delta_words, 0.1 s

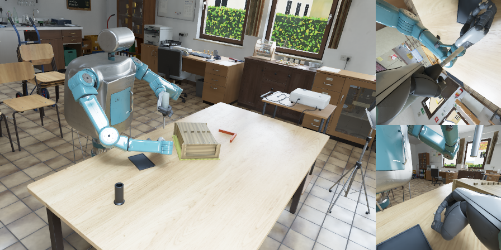R -130 785 1402, -57 72 39, 34 -22 91, 0, tips 17 39 106, 19 52 108, 7 44 66. L -18 541 1359, 85 28 -44, 51 -28 82, 0, tips 36 -63 103, 19 -35 72, 5 -35 70. Base. Camera 841, 4 40 91, 100 -10 0

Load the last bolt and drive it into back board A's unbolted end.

R right 2 up 8 away 6 tipaway 2 cw 4 tipleft 4t500502499i500497498m500500500 L left 1 up 1 near 2 cw 1t497496498i502490485m501492484 B500500500
